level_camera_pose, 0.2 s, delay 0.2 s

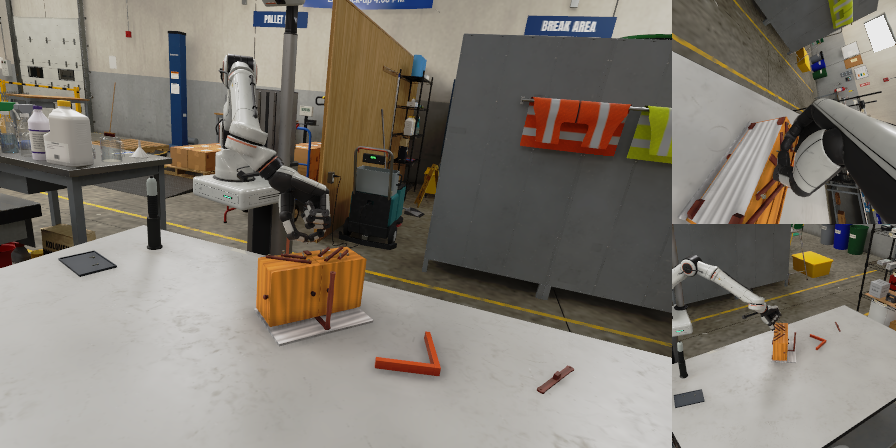R -34 332 896, 25 88 -41, 86 0 51, 0, tips 25 55 154, 27 77 156, 9 62 101, -14 57 90, -30 56 81. Base. Camera 503, 3 30 95, 100 -10 0
R491583474525588459586500551000t500500500i500500500m500500500r500500500l500500500 B500500500

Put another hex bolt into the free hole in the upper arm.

R497584476t500501500i500499500r500500501l501500501
